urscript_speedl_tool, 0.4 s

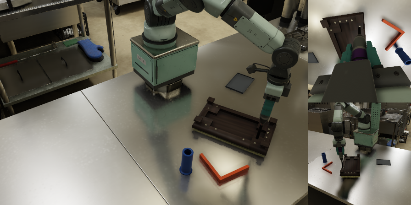R 392 662 740, 1 100 2, -45 2 -89, 33. Camera 882, 0 65 76, 100 0 0

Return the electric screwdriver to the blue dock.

speedl(in_tool([-0.003, 0.001, -0.011, 0.00, 0.00, 0.00]), a=5)
rq_move(192)
